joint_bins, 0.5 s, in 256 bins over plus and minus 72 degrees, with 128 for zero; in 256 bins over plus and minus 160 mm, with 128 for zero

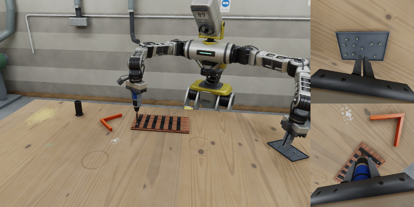R joints 95 17 -100 44 -80 88 41, 605 -181 144, 0 0 -100, -26 -97 0, 31. L joints 86 72 -103 68 -77 72 118, 440 520 41, 4 -12 -99, 82 58 -4, 7. Torso joints 345. Base. Camera 1491 454 623, -79 -46 -40, -51 86 1

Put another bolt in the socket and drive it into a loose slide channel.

128 128 128 128 128 128 128 50 126 127 126 124 122 125 146 19 128 128 128 128
